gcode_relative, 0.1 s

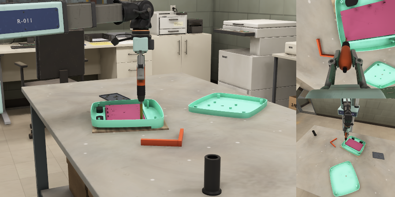R 653 161 195, -4 -7 -100, 43 90 -9, 30. Base. Camera 56 -1239 473, 40 89 -23, 91 -41 -1

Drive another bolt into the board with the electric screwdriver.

G91 G1 X0.0 Y0.0 Z0.0 A0.0 B0.0 C0.0 S20.0
